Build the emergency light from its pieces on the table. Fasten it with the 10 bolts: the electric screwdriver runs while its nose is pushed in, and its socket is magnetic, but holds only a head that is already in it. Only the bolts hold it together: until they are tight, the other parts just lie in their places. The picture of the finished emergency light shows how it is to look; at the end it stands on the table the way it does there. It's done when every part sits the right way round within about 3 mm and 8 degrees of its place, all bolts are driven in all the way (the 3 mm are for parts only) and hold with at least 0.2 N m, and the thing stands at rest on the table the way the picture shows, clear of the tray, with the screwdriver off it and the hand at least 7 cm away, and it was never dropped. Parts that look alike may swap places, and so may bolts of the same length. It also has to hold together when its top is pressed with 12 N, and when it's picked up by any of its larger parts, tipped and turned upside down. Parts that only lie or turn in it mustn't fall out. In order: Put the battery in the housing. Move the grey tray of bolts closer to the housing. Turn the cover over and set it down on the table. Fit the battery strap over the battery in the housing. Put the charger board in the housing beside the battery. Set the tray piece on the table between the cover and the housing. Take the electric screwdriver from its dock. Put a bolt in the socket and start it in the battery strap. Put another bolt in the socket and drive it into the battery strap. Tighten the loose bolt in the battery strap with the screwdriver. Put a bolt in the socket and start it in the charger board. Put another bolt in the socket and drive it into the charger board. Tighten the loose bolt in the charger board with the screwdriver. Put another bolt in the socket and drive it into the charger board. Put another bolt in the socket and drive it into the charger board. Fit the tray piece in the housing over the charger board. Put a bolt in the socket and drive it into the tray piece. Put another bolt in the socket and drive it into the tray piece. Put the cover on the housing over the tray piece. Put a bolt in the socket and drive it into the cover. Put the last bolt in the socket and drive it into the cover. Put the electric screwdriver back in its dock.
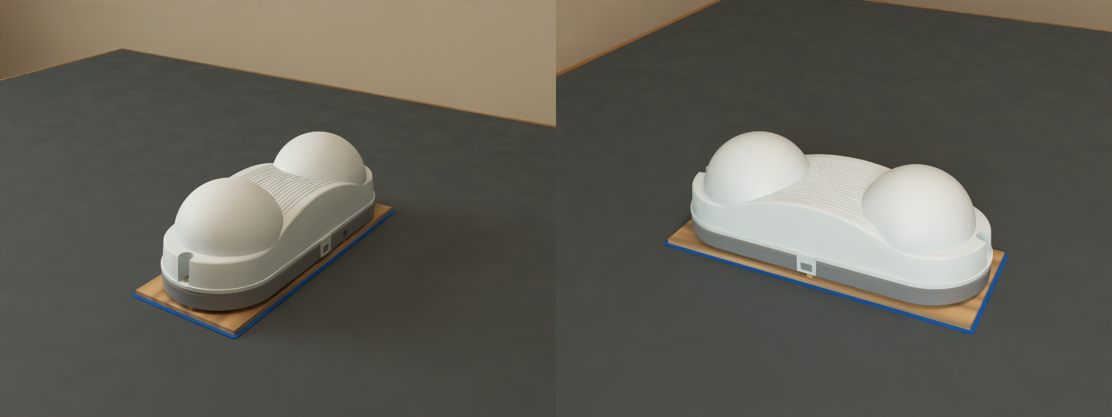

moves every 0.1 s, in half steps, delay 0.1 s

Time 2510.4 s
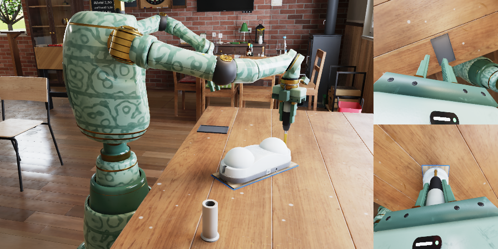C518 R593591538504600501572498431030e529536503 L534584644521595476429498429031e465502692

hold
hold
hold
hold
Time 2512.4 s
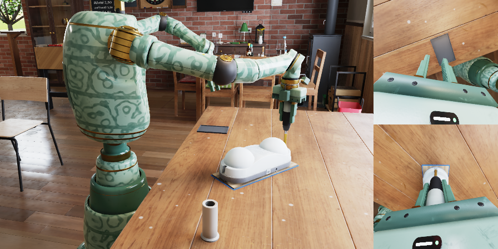C518 R593591538504600501572498431030e529536504 L534584644521595476429498429031e465502692

hold
R498498499
hold
R499498498
hold
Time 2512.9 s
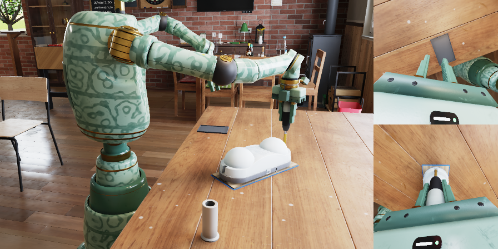C518 R593591538504600501572498431030e529537503 L534584644521595476429498429031e465502692

hold
hold
R500498500
hold
hold
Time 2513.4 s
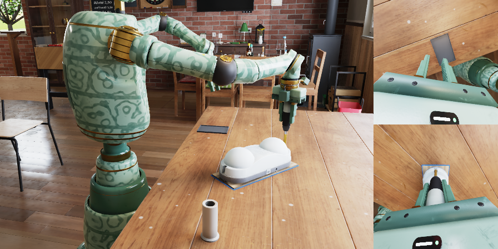C518 R593592538504600501572498431030e529537503 L534584644521595476429498429031e465502692

R498498499
hold
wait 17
R500498500
R500500500
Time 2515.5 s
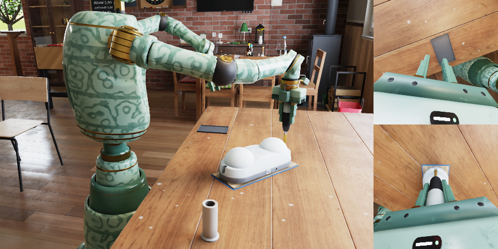C518 R593592538504600501572498431030e529537503 L534584644521595476429498429031e465502692

R500502500
R498502501
hold
R498498499
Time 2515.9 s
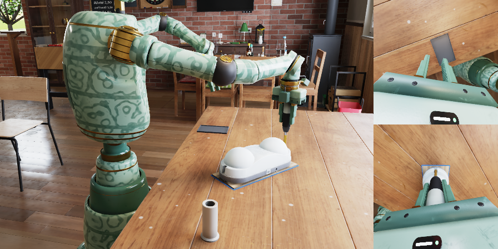C518 R593593538504600501572498431030e529537504 L534584644521595476429498429031e465502692

R500498500
hold
hold
hold
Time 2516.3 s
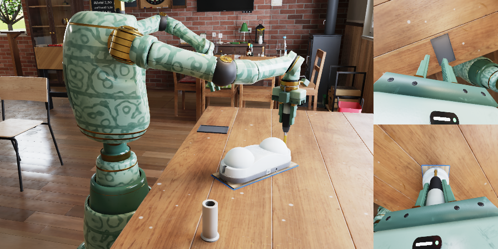C518 R593593538503600501572498431030e529537504 L534584644521595476429498429031e465502692

R498498501
hold
R498500499
hold
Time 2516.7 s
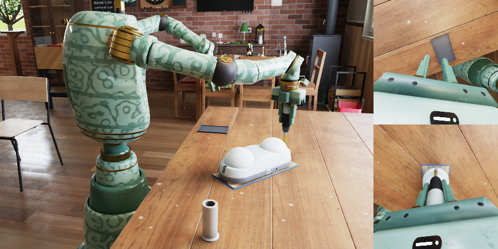C518 R592593538504600500572497431030e529537504 L534584644521595476429498429031e465502692

R501500498
hold
hold
R500500500
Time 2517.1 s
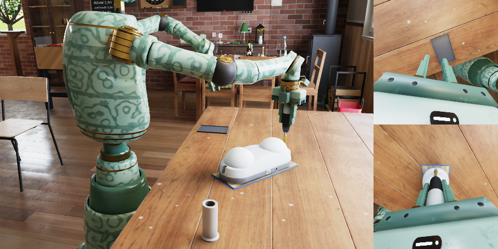C518 R593593538503600501572498431030e529537504 L534584644521595476429498429031e465502692

hold
hold
R498502501
hold
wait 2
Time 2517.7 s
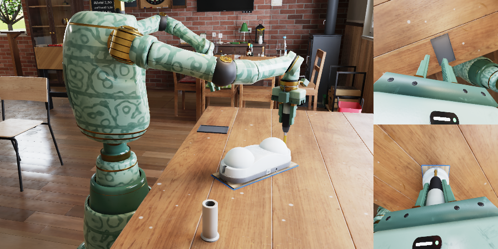C518 R592593538504600500572497431030e528537504 L534584644521595476429498429031e465502692

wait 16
R500502500
R500504500
R500506500
R500508500
R500510500
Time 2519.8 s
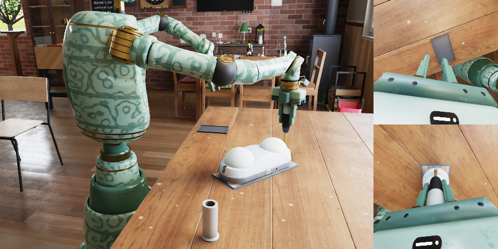C518 R593593538504600500572498431030e529537504 L534584644521595476429498429031e465502692

R500510500
R500510500
R500510500
R500510500
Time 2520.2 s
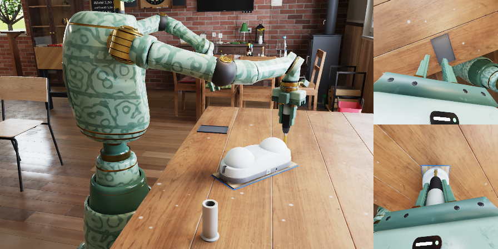C518 R593594538504600500572498431030e529537504 L534584644521595476429498429031e465502692

R500510500
R498512499
hold
R500512500
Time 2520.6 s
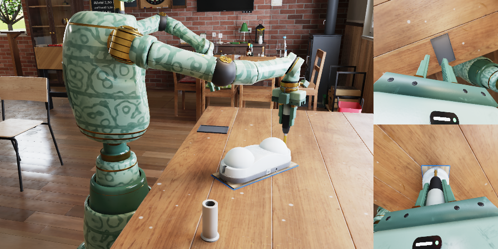C518 R593594538504600500572498431030e528538504 L534584644521595476429498429031e465502692

hold
R500512500
hold
hold
